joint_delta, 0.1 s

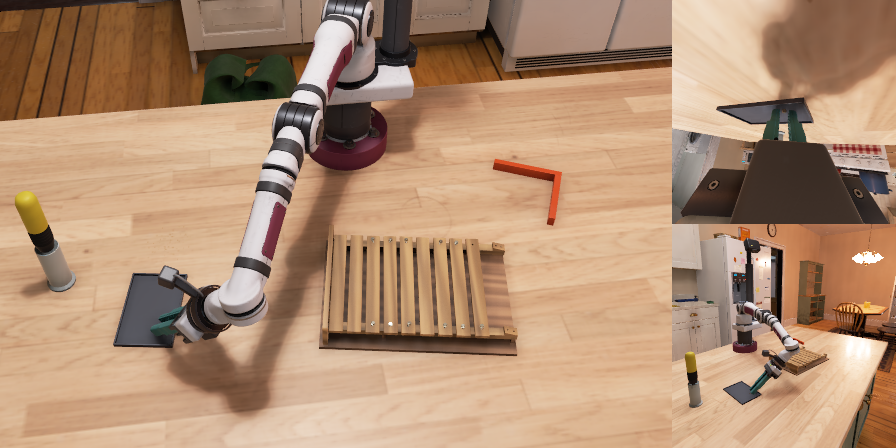R joints 23 86 29 -74 96 -94, 426 -361 20, -40 -59 -70, 83 -55 -1, 12. Camera 1131 -171 995, -67 9 -74, 13 99 0

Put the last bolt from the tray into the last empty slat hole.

R501499506503489511497
